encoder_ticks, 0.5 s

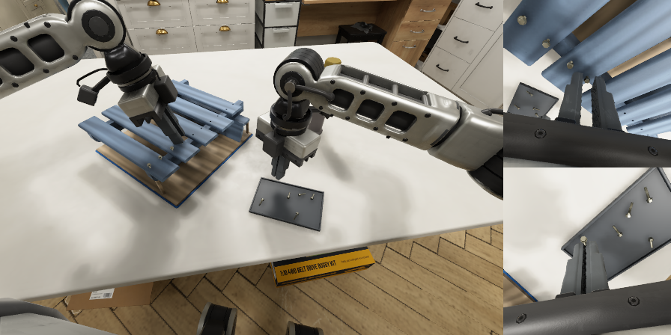R joints 77 12 -79 90 -100 96 112, 419 15 51, -5 4 -100, -59 -81 -1, 2. L joints 74 62 -65 110 93 -89 -28, 425 234 113, 7 -26 -96, 97 26 0, 12. Torso joints 295. Base. Head 11 49. Camera 117 15 405, 65 13 -75, 19 -98 0
2922,2186,1148,3067,912,3144,3322,2,2889,2752,1309,3304,3112,1035,1732,12,295,0,0,2048,2174,2604

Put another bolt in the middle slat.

2964,2172,1104,3097,855,3139,3140,0,2917,2746,1327,3298,3136,998,1740,12,295,0,0,2048,2174,2604
